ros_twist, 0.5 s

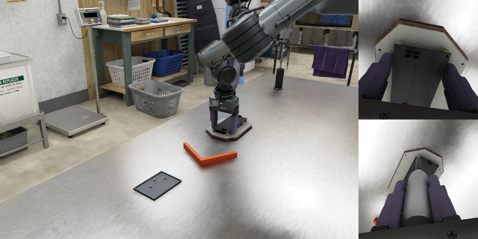R 306 -91 205, 0 0 -100, -98 -20 0, 32. L 337 41 34, -7 -12 -99, 89 -45 -1, 71. Base. Camera 349 1130 513, 13 -91 -39, -99 -14 0

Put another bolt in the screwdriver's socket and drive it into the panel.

right_twist: {linear: {x: 0.000, y: 0.000, z: 0.000}, angular: {x: 0.00, y: 0.00, z: 0.00}}
right_gripper: {position: 0.000}
left_twist: {linear: {x: 0.000, y: 0.002, z: 0.019}, angular: {x: 0.00, y: 0.00, z: 0.00}}
left_gripper: {position: 0.080}
cmd_vel: {linear: {x: 0.000, y: 0.000}, angular: {z: 0.000}}
